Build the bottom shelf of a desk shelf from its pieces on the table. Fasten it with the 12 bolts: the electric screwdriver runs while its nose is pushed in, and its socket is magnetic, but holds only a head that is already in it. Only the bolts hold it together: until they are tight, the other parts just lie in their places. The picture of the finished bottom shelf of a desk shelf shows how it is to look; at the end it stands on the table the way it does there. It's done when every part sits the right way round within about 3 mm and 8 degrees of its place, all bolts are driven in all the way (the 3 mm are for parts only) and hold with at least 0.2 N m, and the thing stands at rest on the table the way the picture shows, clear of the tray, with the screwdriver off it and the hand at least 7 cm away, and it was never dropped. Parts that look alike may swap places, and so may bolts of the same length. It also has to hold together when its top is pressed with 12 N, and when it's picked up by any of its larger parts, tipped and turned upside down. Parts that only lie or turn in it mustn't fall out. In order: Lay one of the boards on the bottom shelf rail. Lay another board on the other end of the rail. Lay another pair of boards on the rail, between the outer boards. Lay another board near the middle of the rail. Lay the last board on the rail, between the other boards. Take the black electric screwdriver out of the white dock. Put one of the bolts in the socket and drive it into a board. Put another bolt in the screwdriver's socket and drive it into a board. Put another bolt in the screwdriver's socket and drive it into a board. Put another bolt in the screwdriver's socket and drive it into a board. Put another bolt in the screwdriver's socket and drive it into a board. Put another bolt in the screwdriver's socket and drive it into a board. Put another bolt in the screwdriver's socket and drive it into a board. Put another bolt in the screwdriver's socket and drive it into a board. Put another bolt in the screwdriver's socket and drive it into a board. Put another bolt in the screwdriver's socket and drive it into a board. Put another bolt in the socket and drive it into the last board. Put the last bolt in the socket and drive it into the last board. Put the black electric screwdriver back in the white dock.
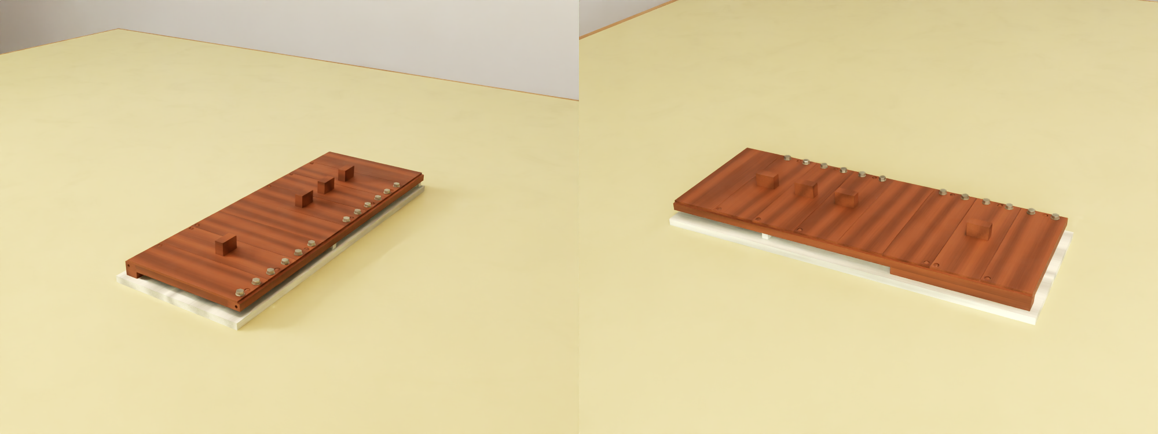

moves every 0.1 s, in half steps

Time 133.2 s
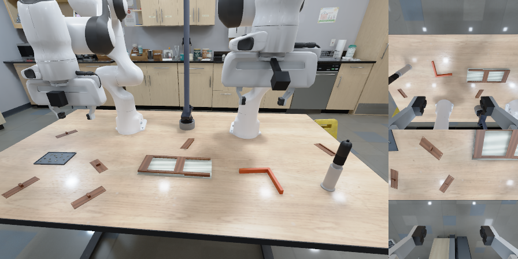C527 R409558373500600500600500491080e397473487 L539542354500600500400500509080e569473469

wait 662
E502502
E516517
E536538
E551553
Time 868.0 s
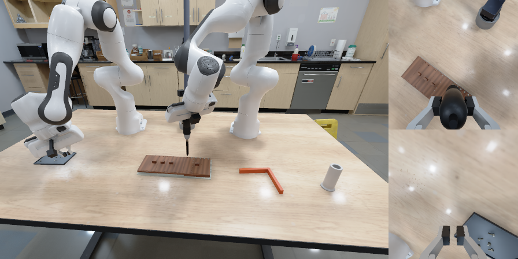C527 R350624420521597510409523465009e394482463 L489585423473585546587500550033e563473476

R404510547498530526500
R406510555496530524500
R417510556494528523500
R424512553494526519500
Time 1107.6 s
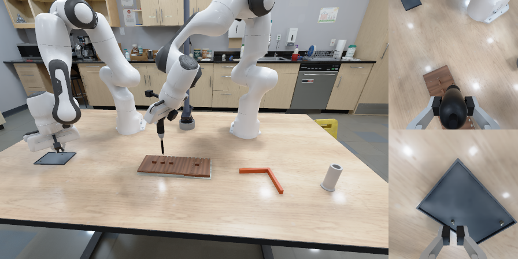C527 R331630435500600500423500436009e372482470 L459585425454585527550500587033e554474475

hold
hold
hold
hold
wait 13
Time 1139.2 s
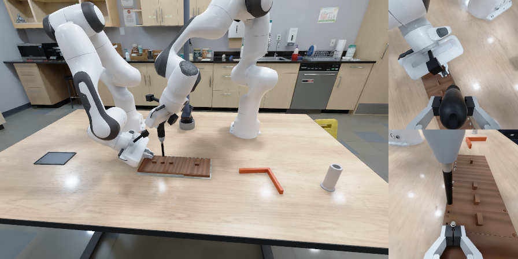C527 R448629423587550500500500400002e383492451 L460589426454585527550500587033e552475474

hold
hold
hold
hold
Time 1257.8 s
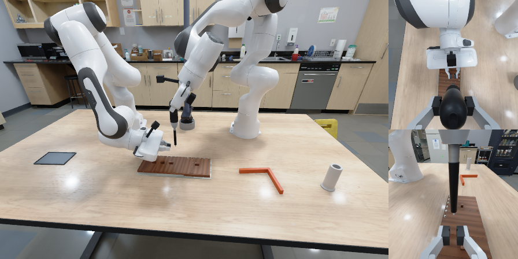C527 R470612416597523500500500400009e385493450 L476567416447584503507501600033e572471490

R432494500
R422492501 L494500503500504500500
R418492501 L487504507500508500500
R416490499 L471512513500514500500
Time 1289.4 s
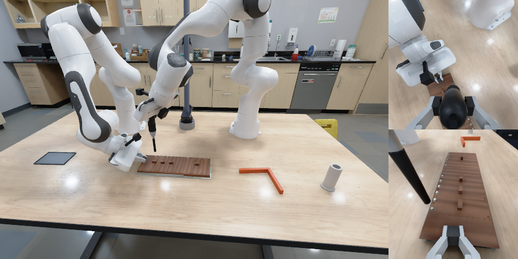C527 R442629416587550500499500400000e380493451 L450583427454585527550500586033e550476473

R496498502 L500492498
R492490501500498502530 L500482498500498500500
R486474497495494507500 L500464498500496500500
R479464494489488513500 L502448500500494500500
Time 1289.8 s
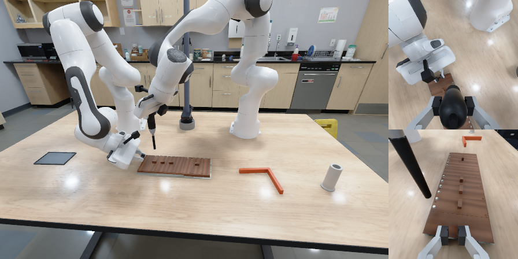C527 R440625416585552501502498400021e381490454 L450578426453585526548500587033e552475475

R475460490484478522500 L514430497500492500500
R473464490479468530500 L530422493500488500500
R471466487475460534500 L561436485500486500500
R469468485473452537500 L588464478500488500500
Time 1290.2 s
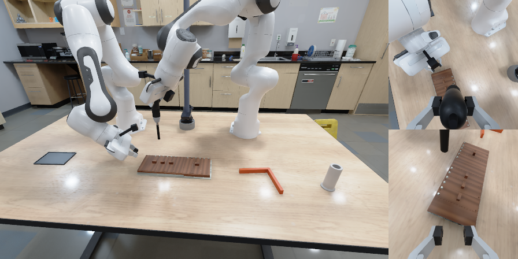C527 R433618413571570510528486405030e389482465 L459564424451585521540500592033e563472483

R468470483473448537500 L602482471500488500500
R468468483473446535500 L604488471500488500500
R467468485473444531500 L604490471500488500500
R466468483472442529500 L606494468500488498500e553502531
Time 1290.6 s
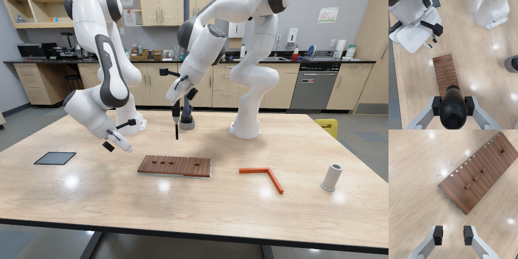C527 R426611410546587518567480429030e395477475 L481562418449584517532501595033e575471492

R466470483472442527500 L606496468502488498500
R468468483472440525500 L606494470502488500500
R466466483474440524500 L606492472500488500500
R466466483474442522500 L606492474500488498500
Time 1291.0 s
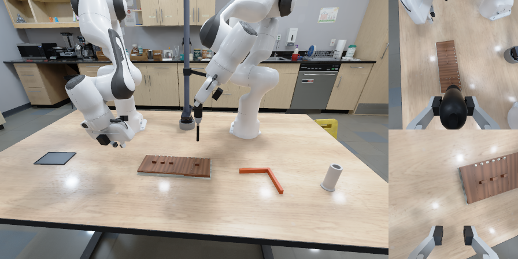C527 R419604406521597515594484469030e398474483 L503560412447584512523500597033e585472499

R470470483474444520500 L606494472500488498500
R473474484478448520500 L608496470500488498500
R477476486482458518500 L608496468500488498500
R481480490485466515500 L608494468500488498500
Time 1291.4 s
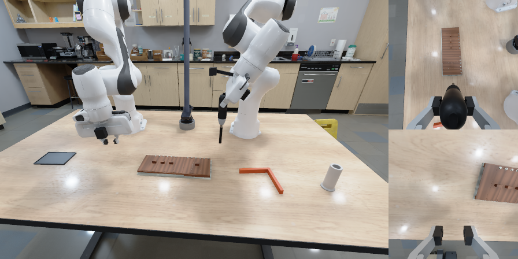C527 R414598403505600504600495506030e400472490 L526559406447585507515501599033e590474507

R487486493491476511500 L606496468502488500500
R492490497495484507500 L606498470502486500500
L606498470500486498500
R500498498498498502500 L606496469500488498500
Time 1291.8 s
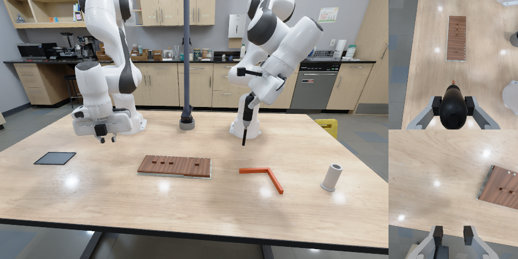C527 R412597402500600500599500517030e401472493 L548559399447584502505500600033e591475510

L604498469500488500500
R500500500 L604500473500488500500
L606500472500488498500
L606500470500486498500
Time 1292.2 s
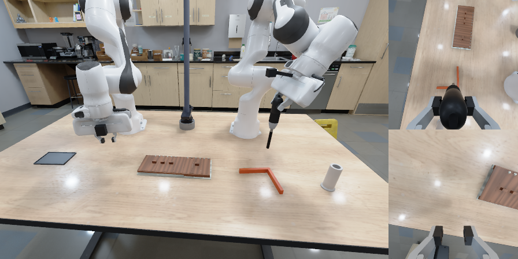C527 R412597402500600500599500517030e401472493 L570559393447584498496500600033e590475508

L604500469500486498500
L604500469500488500500
L605500466500488500500
L610500468500486500500
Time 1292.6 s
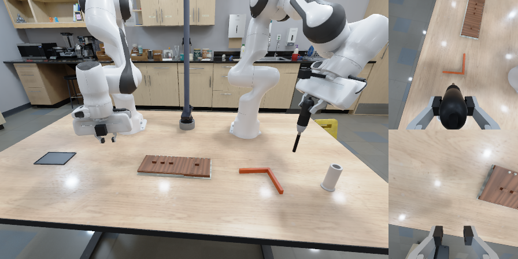C527 R412597402500600500599500517030e401472493 L592559387447584493487500599033e589473500

L608500470500486498500
L606498472500488498500
L602498471500488500500
L598500473500488500500
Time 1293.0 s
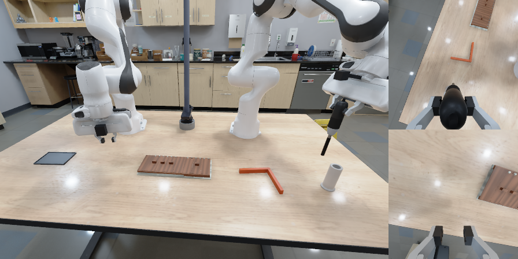C527 R412597402500600500599500517030e401472493 L614559381448584488478500598033e588472488

L580506479500490500500
L561512485500492500500
L535524491
L516534497
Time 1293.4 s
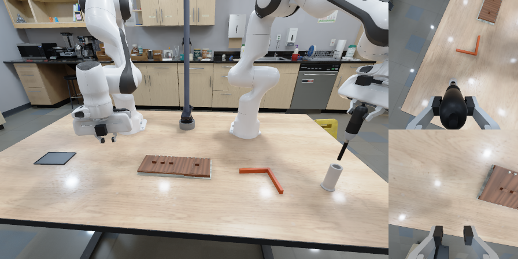C527 R412597402500600500599500517030e401472493 L625562378448584486474500597033e587473476

L504540500
L500542500
L500546500
L500554500
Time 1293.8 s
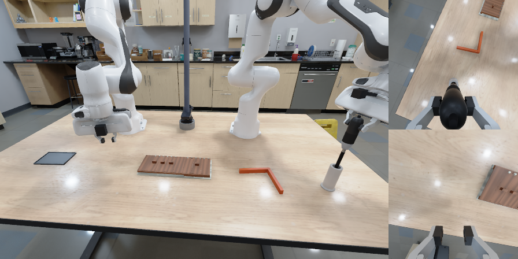C527 R412597402500600500599500517030e401472493 L625572378448584486474500597033e585474470

L502560500
L500562500
L500556502
L498546502
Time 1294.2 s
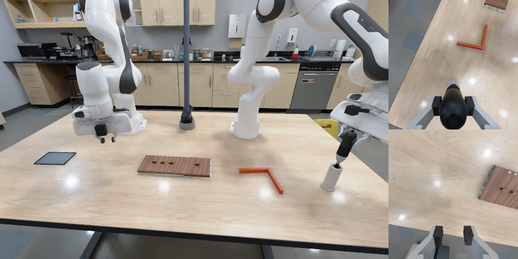C527 R412597402500600500599500517030e401472493 L625585378448584486474500597033e584477461

L500534502
L500526500
L500520502
L498518500
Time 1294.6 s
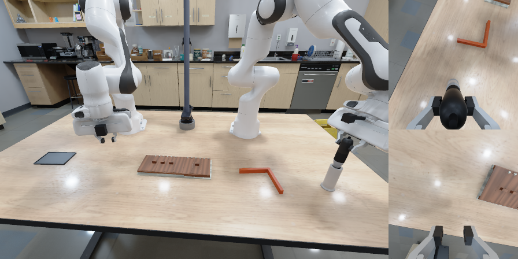C527 R412597402500600500599500517030e401472493 L625590378448584486474500597033e583478456

L500512500
L500506500
L500502500
L500504500
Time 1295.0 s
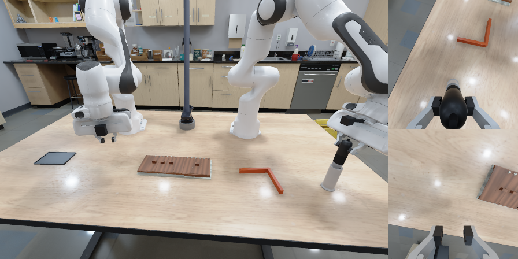C527 R412597402500600500599500517030e401472493 L625592378448585486474500597033e583479455

L500504498
L498504498
hold
hold
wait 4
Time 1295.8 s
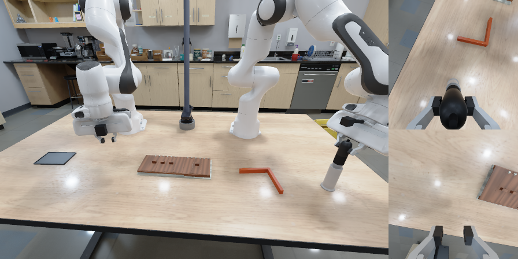C527 R412597402500600500599500517030e401472492 L625593378449585486474500596033e583479454

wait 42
L498502500500500500537
hold
hold
hold
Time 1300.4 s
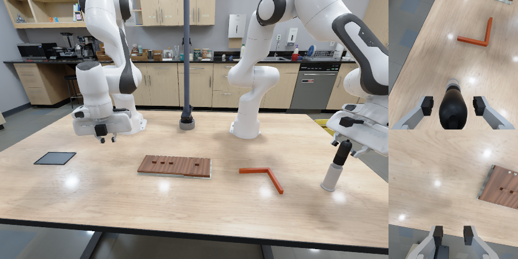C527 R412597402500600500599500517030e401472492 L625593378449585486474500597066e583479454

L500500500
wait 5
L502496500
L506490501
L512478503
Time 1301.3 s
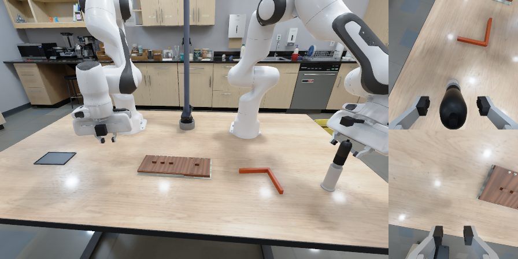C527 R412597402500600500599500517030e401472492 L625592378449585486474500596070e583479455

L521464506
L527450508
L529442507
L527436508
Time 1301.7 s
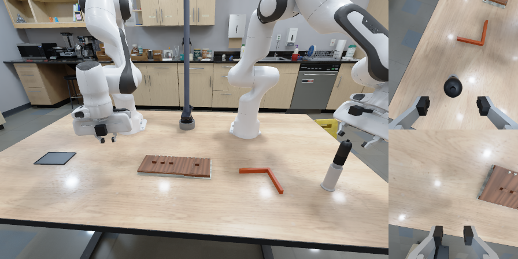C527 R412597402500600500599500517030e401472492 L630583380449585486474500596070e585477460

L527426508
L523422508
L516428505
L510442503
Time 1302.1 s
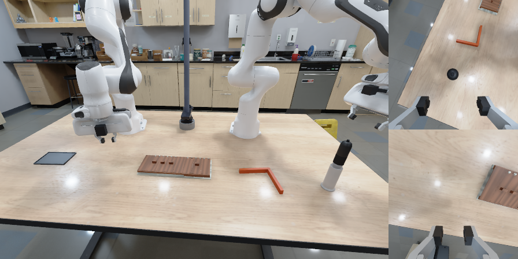C527 R412597402500600500599500517030e401472492 L635567381449585486474500596070e587474469

L508460501
L506478503
hold
L500498500
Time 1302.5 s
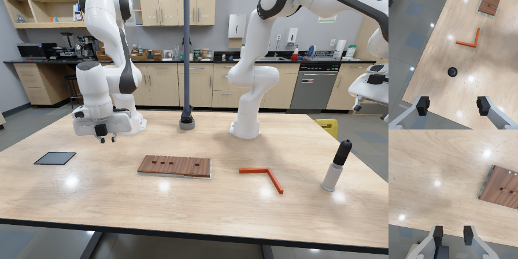C527 R412597402500600500599500517030e401472492 L636561382449585486474500596070e587474472

hold
hold
hold
hold
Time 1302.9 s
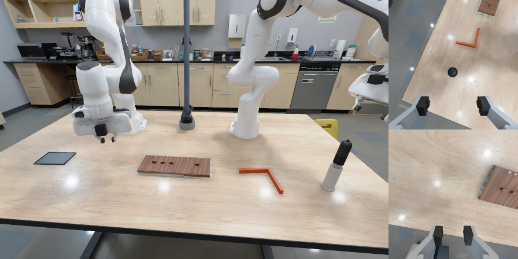C527 R412597402500600500599500517030e401472493 L636561381449585486474500596070e587474471

hold
hold
hold
hold
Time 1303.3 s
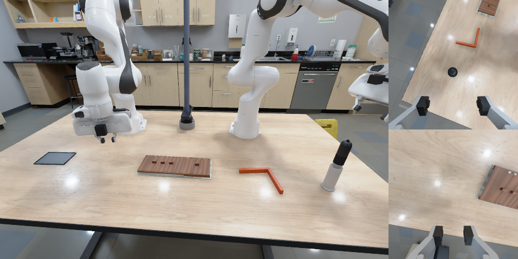C527 R412597402500600500599500517030e401472493 L636561381449585486474500596070e587474471

done
